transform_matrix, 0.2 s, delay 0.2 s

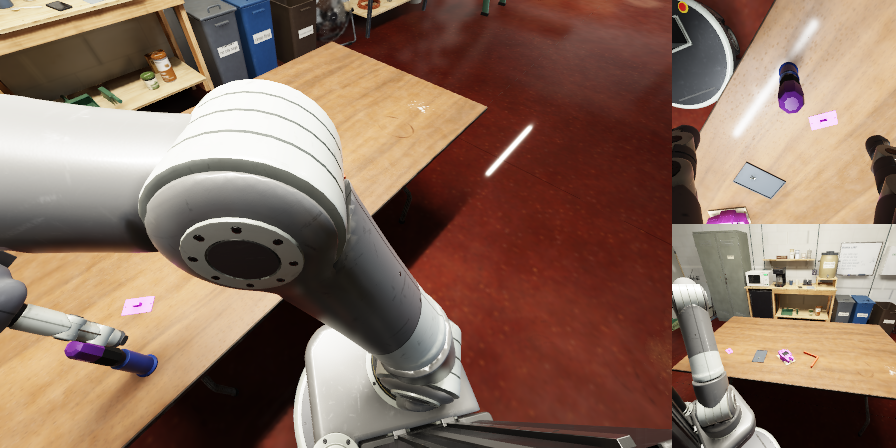R 204 548 278, 5 -3 -100, 38 93 -1, 152, tips 0 -93 176, 30 123 159, 0 91 178, -30 119 162. Base. Camera 10 144 723, 56 -11 -82, -19 -98 0
matrix: -0.926 0.376 0.046 0.204 0.375 0.927 -0.026 0.548 -0.052 -0.007 -0.999 0.278; gripper: 0.152; thumb: 0.000 -0.093 0.176; index: 0.030 0.123 0.159; middle: 0.000 0.091 0.178; ring: -0.030 0.119 0.162
base: 0.000 0.000 0.000

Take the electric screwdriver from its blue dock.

matrix: -0.913 0.406 0.046 0.196 0.406 0.914 -0.020 0.558 -0.050 0.001 -0.999 0.278; index: 0.030 0.125 0.157; ring: -0.030 0.124 0.156
